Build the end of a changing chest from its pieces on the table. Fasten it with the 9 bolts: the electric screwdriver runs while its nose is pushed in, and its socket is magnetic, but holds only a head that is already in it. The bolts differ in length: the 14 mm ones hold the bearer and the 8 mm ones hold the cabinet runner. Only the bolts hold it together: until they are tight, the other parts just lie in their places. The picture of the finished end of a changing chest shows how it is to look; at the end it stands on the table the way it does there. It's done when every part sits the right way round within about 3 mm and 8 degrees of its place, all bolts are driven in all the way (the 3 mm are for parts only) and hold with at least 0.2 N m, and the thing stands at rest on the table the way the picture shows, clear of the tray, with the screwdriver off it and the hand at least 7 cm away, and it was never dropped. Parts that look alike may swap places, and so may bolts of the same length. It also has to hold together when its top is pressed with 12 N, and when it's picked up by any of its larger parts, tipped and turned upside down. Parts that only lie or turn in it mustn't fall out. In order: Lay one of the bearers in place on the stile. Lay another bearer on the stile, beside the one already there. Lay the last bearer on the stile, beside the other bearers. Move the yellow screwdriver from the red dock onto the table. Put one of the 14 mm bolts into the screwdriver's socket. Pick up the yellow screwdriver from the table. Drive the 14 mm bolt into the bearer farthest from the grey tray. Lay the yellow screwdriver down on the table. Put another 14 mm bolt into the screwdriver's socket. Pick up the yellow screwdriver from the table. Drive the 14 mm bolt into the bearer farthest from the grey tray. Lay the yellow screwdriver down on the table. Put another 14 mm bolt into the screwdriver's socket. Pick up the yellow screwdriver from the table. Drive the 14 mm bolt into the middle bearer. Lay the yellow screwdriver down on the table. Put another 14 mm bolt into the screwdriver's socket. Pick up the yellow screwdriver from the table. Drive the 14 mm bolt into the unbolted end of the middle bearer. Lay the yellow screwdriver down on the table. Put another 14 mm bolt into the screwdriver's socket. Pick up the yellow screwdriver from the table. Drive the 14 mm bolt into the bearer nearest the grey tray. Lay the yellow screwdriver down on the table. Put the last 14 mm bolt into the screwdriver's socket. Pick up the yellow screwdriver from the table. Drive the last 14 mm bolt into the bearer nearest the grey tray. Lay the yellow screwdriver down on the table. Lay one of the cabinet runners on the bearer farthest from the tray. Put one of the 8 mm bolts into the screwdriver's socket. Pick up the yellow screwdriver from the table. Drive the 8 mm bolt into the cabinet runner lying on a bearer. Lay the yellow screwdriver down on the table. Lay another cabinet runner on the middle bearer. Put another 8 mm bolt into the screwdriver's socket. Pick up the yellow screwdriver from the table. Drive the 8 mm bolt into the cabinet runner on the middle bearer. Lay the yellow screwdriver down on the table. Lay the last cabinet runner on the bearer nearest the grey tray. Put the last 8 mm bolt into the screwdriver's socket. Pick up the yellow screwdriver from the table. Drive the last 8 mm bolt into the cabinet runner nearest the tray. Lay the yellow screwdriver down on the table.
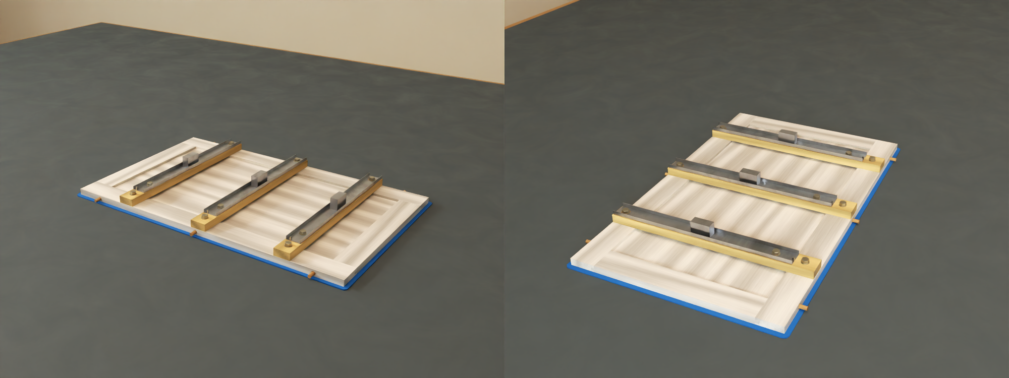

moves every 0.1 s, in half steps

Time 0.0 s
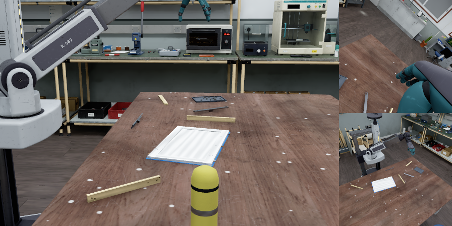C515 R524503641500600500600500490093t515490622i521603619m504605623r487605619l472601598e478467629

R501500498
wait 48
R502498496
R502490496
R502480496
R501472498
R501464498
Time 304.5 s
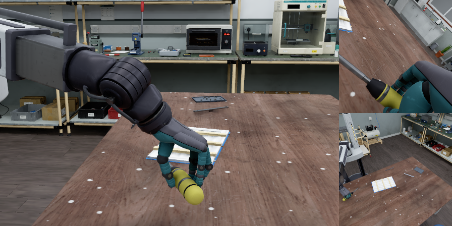C515 R504576412501600500595499532028t515523622i521565623m504566623r488565619l473562608e457522412

B504465500
B504470500
B503475500
B502480500
B502486500
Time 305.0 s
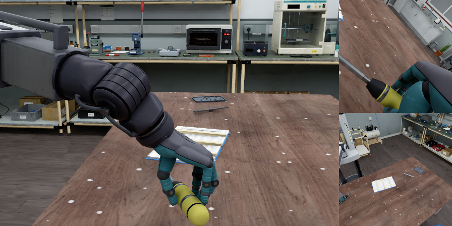C515 R504576397501600500595499532028t515523622i521565623m504566623r488565619l473562608e457522397

Rt503539483 B501492500
hold
hold
hold
hold
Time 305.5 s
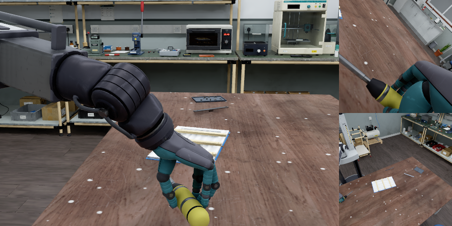C515 R504576395501600500595499532028t515523622i521565623m504566623r488565619l473562608e457522395

hold
hold
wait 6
R501498503t502537484i499479493m501490496r500496499
R507494513496498498500t502533487i499481495m501491497
R516492526492494498500t501531488i499482495r500497499
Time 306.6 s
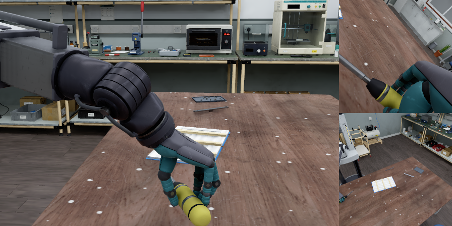C515 R505576396501600499595499533028t515523622i522565623m504566623r488565619l473562608e458522396

R527488548488490496500t501529489i499483495m500492497
R534484565485488495500t500528490i499484495
R539482578481486493500t500527491i499484496
R541480582481484493500t500526491i499484496m501492497r500497499
R541480582482484491500i499485496
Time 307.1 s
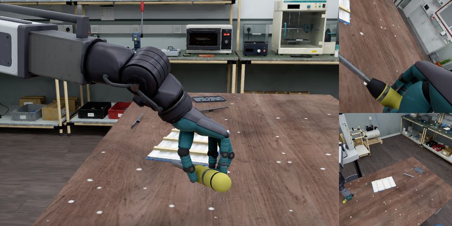C515 R515572414508598483589501545028t515522622i521566623m504566623r488566619l473562608e464519414

R541482577482484491500t500526492m501493498
R540484579482484491500t500525492m500493498r500498500
R540484579483484489500
R540482581483484489500i499486497
R539482578483484489500r500497499
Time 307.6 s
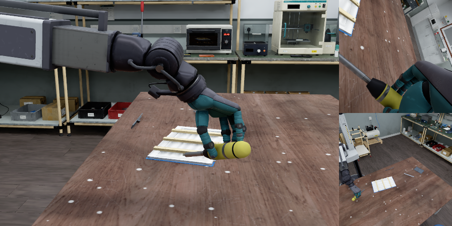C515 R526568435520593469582502557028t515523622i521566623m504566623r488566620l473561608e470517434

R540480579484484487500r500496499
R539478578484482487500
R539476578484482487500i500485496
R541476575485484486500
R541478575485484486500
